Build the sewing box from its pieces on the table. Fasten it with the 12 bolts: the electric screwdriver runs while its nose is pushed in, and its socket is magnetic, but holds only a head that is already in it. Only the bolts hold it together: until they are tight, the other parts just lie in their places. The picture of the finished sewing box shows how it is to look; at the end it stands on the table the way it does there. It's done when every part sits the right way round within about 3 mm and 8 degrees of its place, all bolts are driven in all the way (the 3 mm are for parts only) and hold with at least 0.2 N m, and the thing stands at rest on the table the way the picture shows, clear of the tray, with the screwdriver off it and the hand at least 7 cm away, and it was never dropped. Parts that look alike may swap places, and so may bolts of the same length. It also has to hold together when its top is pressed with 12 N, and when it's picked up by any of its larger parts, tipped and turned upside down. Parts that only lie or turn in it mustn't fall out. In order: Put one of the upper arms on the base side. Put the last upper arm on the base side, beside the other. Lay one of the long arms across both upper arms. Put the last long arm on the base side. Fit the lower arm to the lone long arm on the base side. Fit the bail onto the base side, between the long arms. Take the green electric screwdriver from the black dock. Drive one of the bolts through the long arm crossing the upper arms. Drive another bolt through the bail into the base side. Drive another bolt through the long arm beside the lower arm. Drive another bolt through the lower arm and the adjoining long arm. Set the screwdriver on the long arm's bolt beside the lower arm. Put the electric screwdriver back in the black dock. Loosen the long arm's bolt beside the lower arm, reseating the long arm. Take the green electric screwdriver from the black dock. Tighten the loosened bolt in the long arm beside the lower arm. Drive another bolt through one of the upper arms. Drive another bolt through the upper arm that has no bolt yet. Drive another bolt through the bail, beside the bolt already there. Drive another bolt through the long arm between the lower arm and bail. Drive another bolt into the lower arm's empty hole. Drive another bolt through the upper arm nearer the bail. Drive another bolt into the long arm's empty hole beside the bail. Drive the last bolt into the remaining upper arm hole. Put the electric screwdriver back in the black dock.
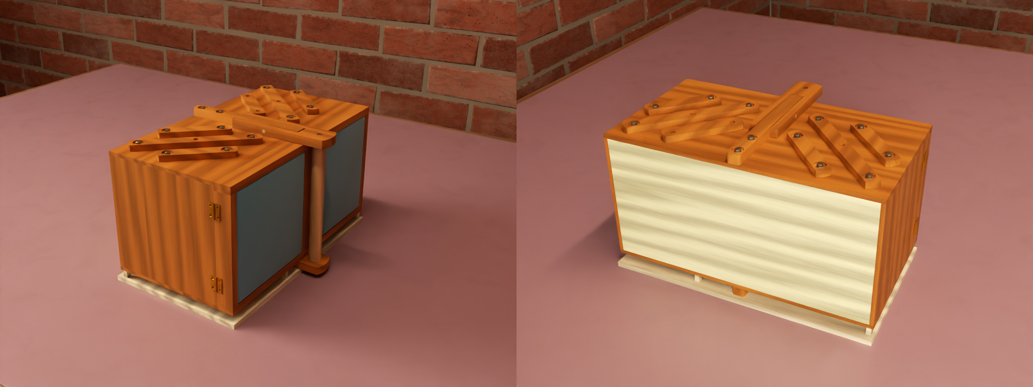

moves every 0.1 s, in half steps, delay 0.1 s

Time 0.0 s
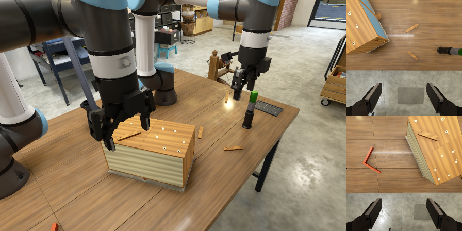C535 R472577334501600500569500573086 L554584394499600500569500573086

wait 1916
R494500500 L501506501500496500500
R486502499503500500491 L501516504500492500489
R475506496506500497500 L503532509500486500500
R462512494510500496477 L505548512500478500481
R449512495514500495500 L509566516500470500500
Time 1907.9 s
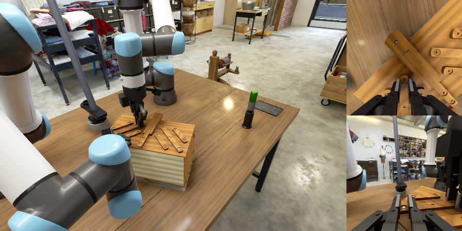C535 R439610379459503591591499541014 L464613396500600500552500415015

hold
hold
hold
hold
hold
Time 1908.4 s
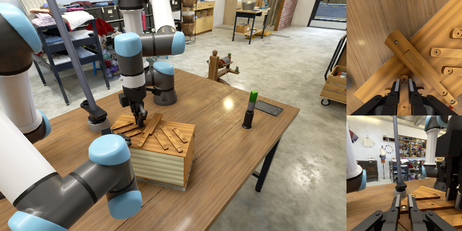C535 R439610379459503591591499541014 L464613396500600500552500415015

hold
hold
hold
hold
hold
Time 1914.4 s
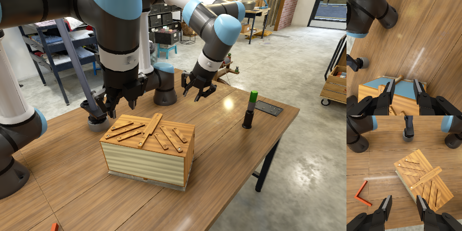C535 R464572358485596523573495568051 L517597419466588532590540485039

R520486495468494478500 L585502536524466511507
R513490496477494484500 L585500536524466511500
R509494497483496488500 L585498536524466511500
R504498499 L584498534525466512500
L584500534525466512500
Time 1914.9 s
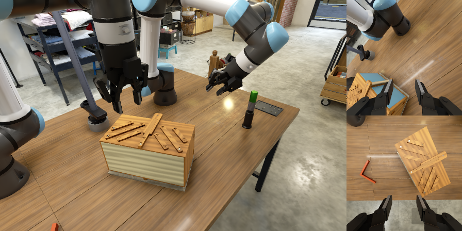C535 R468569357500600501569499572051 L538596428448578535585548520046

L584504534524466514500
L584504532524468514508
L587504532525468515500
L588502536525468515500
L586500537523468516500
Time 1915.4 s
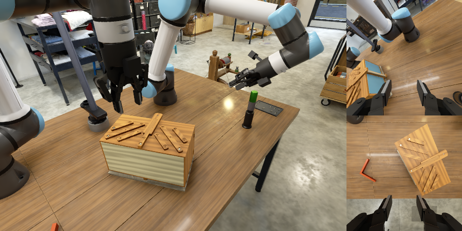C535 R468569357500600500569500572051 L564596438427561530565548559054

L586500537523468519500
L585502536523468519500
L586502534523470519500
L586502534523470519500
L584504534522470521500
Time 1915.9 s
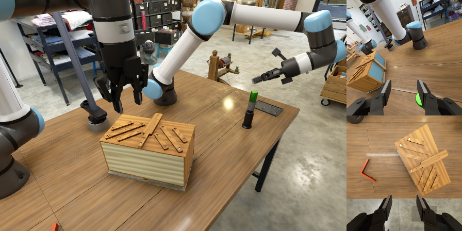C535 R468569357500600500569500572051 L588596448412544517536541584054

L575510531523470522500
L565522527523470525500
L552540518522470526500
L538558511522472526500
L523574504520472525500
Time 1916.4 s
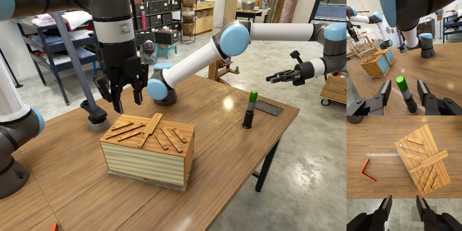C535 R468569357500600500569500572051 L605600454403526499506527596054

L510588502520472525500
L499588499517474525500
L494580497515478522500
L486562494513482518500
L478550491511486512500
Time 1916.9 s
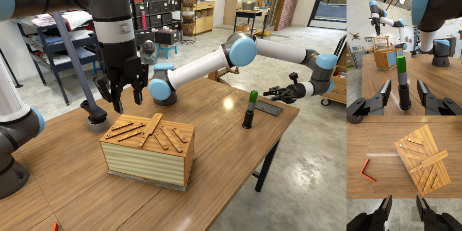C535 R468569357500600500569499572051 L607623454403503477478505597054

L475532491507490507500
L475514491
L478504493501498499500
L485498495
L493500498
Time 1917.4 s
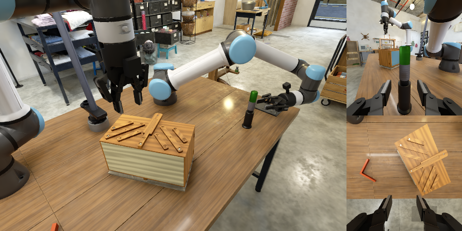C535 R468569357500600500569500572051 L601629452404499471471500596054

hold
L500500500500500500500
hold
hold
hold
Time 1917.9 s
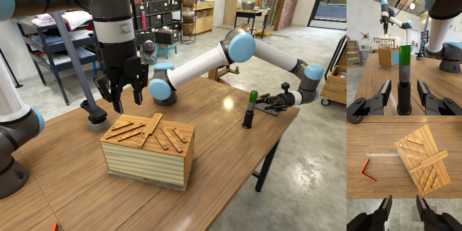C535 R468569357500600500569500572051 L600629452404499471471500596054

hold
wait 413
L496500498
L489500497
L476498492
L464500490
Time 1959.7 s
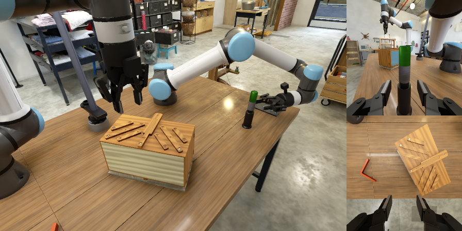C535 R468569357500600500569500572051 L598629451404499471471500596054

L459500489
L464500490
L471498492
L478498493
L486498497
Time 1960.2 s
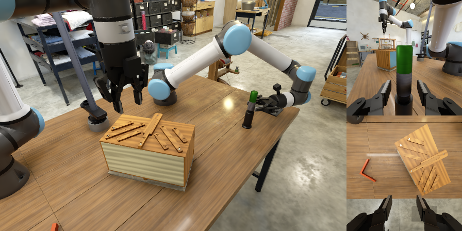C535 R468569357500600500569500572051 L588629449404499471471500596054

L490500498
hold
hold
L500500500500500500460
L500500500500500500460
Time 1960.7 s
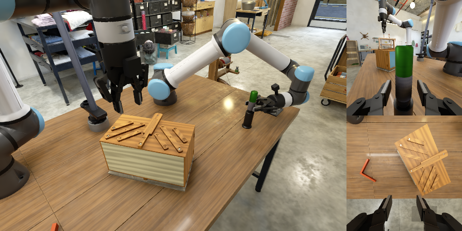C535 R468569357500600500569500572051 L586629448404499471471500596051

L500500500500500500460
L499500501500500500490
L499500501500500500490
L499500501500500500490
hold
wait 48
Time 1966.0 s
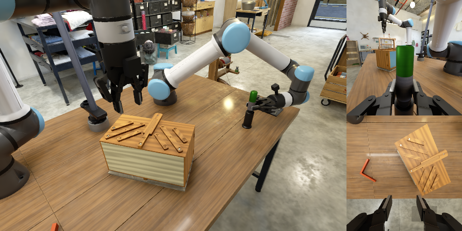C535 R468569357500600500569500572051 L586629448404500471471500596031

L499498501
L499494501
L497484500
L499472499
L500454500
R501500501 L500440500
R505500506 L500430500
